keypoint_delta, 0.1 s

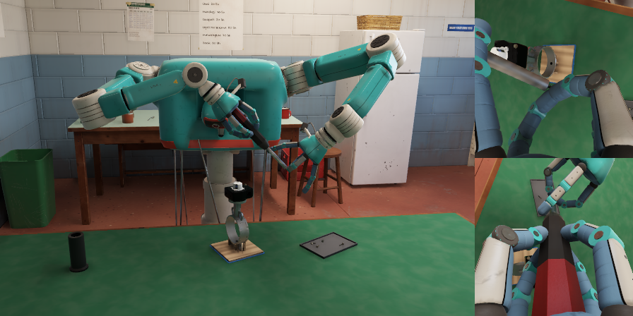R 39 242 1162, 72 70 -2, -16 15 -98, 21, tips 0 -17 123, 18 0 123, 0 17 123, -16 0 123. L 148 357 1158, -69 71 16, 28 6 96, 0, tips 0 4 110, 76 0 122, 0 -3 110, -75 0 122. Base. Camera 587, 0 27 96, 100 -1 0

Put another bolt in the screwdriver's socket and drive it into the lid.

R500500502500499481501498512t500521488i469495479m500471481r530495479 L500500500t500493494i500500500m500511491r500500501 B500500500
